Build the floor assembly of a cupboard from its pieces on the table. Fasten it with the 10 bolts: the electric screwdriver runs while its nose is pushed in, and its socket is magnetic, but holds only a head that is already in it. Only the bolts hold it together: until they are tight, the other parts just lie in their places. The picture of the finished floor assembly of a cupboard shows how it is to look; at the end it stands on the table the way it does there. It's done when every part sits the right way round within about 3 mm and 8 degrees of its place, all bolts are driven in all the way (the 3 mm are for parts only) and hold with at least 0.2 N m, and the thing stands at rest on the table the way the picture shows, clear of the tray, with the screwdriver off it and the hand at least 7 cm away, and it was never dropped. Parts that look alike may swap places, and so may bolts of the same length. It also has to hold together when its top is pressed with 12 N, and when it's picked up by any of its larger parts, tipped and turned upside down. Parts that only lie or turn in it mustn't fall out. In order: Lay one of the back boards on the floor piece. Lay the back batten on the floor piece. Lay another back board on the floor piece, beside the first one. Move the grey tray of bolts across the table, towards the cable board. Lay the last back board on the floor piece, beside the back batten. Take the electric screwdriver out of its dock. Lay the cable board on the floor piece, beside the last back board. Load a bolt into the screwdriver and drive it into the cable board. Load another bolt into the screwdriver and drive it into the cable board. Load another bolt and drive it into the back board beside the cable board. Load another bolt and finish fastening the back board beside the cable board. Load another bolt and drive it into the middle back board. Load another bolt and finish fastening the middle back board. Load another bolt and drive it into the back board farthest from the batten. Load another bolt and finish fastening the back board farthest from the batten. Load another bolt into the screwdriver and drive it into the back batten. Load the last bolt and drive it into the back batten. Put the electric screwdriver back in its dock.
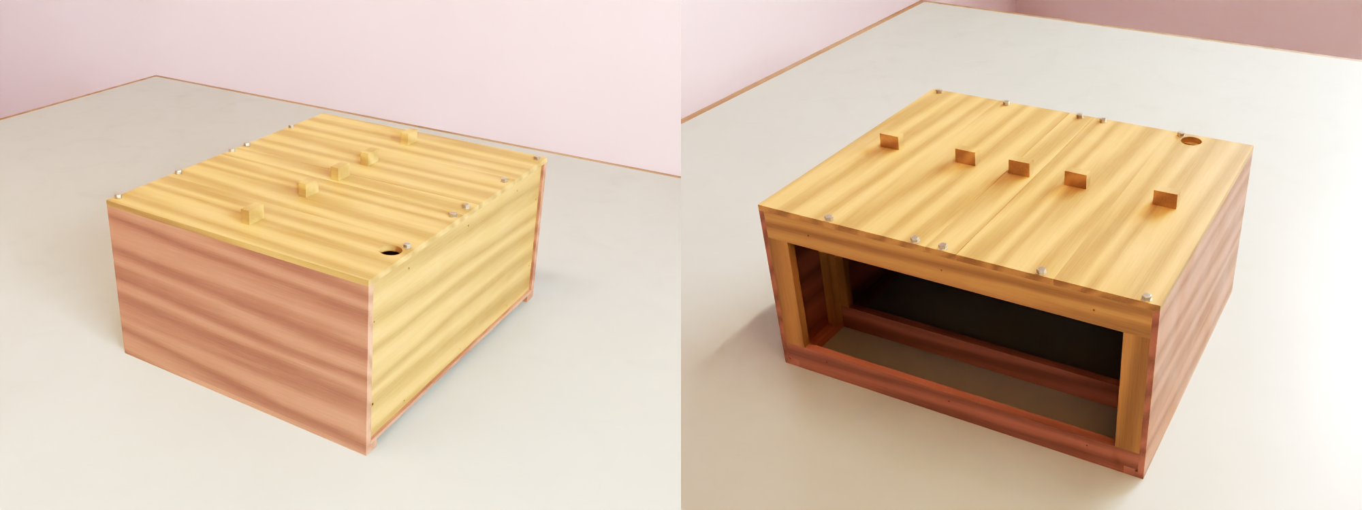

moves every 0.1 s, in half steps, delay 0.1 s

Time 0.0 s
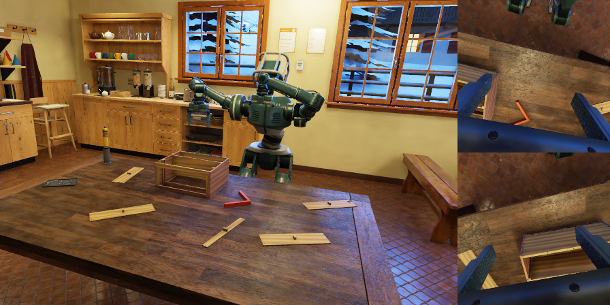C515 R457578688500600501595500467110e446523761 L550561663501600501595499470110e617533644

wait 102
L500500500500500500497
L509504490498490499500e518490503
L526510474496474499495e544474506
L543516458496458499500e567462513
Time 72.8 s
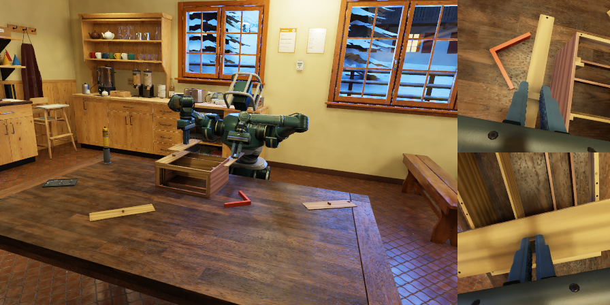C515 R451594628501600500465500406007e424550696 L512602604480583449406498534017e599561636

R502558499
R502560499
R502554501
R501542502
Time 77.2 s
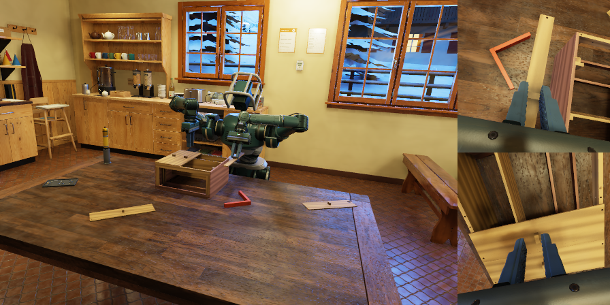C515 R457594626501600500465501406022e427549693 L512602604480583449406498534017e599561636

R500500500
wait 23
R499500502 L498500501
R487504509 L484498504
R473506521 L466496509
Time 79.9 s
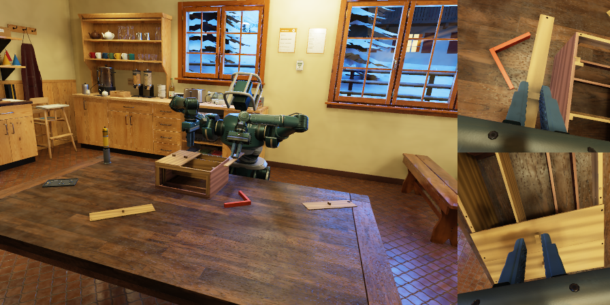C515 R456594627501600500465501406022e426550694 L511602604479583449406498534017e597561636

R452510538 L439496516
R436514550 L419496522
R423518557e443512567 L407494527
R420518560 L404492529
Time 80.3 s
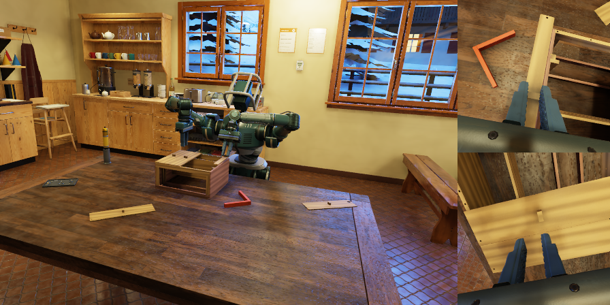C515 R443597637501600500465500406022e416552705 L495601608480583449406498534017e582559635

R420516562 L402492530e404486514
R422516563 L400494530
R425516558 L407494527
R431516551 L416496526
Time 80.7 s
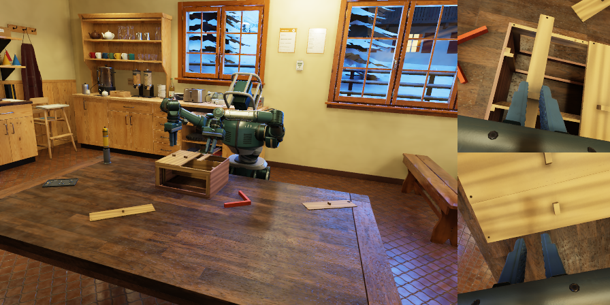C515 R427601650501600500465500406022e405557719 L475600614480584449406498534017e561557638

R448512537e479518544 L441506518
R466506526 L468514511
R484500512 L491512504
R495500505 L498506501
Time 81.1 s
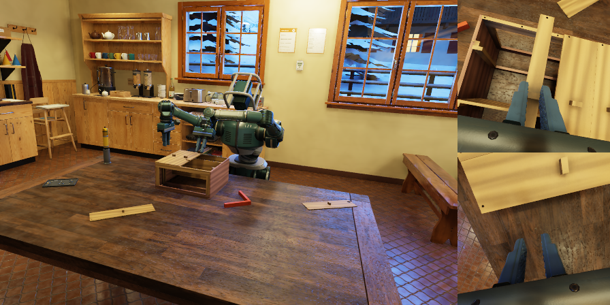C515 R418602656501600500465500406022e402560726 L466601617480583449406498534017e552558641

L500502500
hold
hold
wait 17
L491504502
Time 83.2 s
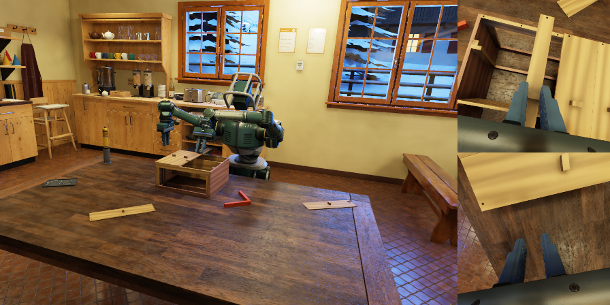C515 R418602656501600500465501406022e402560726 L466602617480583449406498534017e552558641

L477512506
L468520510500498500500
L468526511
L477528508
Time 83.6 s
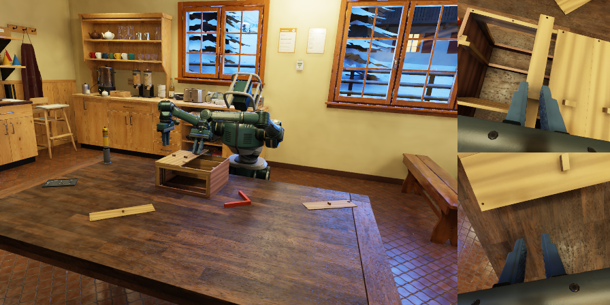C515 R418602656501600500465501406022e402560726 L460605619480583448406498533017e547560642

L489528503
L498522499
L500516500
L498508501
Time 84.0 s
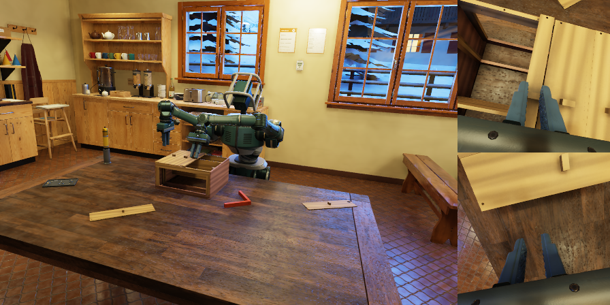C515 R418602656501600500465501406022e402560726 L459610619480583448406498533017e545563642

L493504502
L493502504
hold
hold
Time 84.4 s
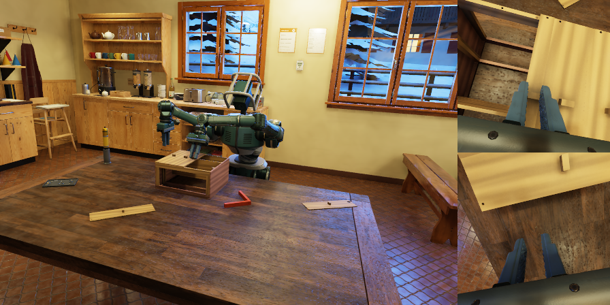C515 R418602656501600500465501406022e402560726 L458611620480583448406498533017e544563643

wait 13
L499502502500500500515
hold
hold
L501500498
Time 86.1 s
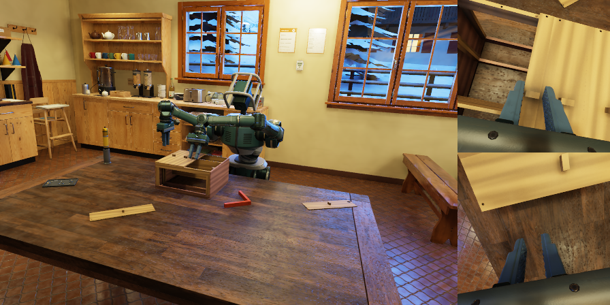C515 R418602656501600500465501406022e402560726 L458611620480583448406498533032e544563643

L501498498
L501484498
L501466498
L507442496
